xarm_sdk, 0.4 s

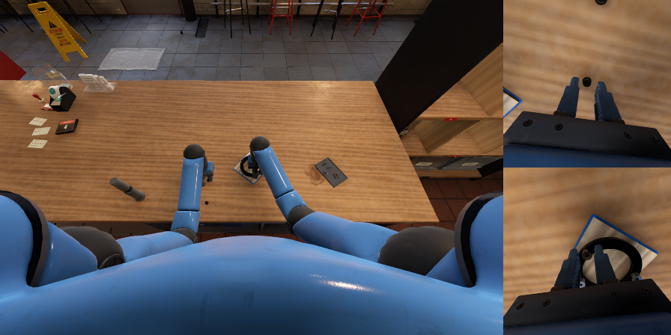R 501 -30 36, -1 0 -100, 0 100 0, 26. L 465 219 35, 0 0 -100, 0 100 0, 28. Base. Head 0 62. Camera 95 0 846, 47 0 -88, 0 -100 0
right.set_servo_cartesian([501.0, -30.3, 36.1, 179.8, -0.4, -179.9])
right.set_gripper_position(235)
left.set_servo_cartesian([465.5, 218.7, 35.2, -179.9, 0.0, -179.9])
left.set_gripper_position(256)
base.move(0.0, 0.0, 0.0)
head.move(0.0, 62.1)

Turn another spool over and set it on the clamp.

right.set_servo_cartesian([500.2, -30.7, 45.7, 177.8, -0.4, -179.9])
left.set_servo_cartesian([465.7, 218.8, 30.0, -179.9, 0.0, -179.9])
base.move(0.0, -0.1, 0.0)
head.move(0.1, 62.2)
